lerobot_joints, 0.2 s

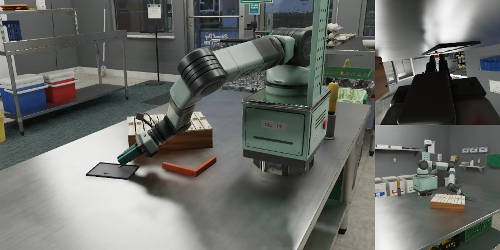R joints -74 91 -48 115 -5 -76 -125, 452 287 30, 60 62 -50, -72 69 0, 11. Camera -332 1118 513, 51 -80 -31, -85 -53 -3
{"j1.pos": -74.3, "j2.pos": 91.3, "j3.pos": -48.1, "j4.pos": 115.1, "j5.pos": -5.2, "j6.pos": -76.1, "j7.pos": -124.5, "grip.pos": 12}

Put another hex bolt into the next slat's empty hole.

{"j1.pos": -74.0, "j2.pos": 91.6, "j3.pos": -48.0, "j4.pos": 114.1, "j5.pos": -5.1, "j6.pos": -75.5, "j7.pos": -124.5, "grip.pos": 12}
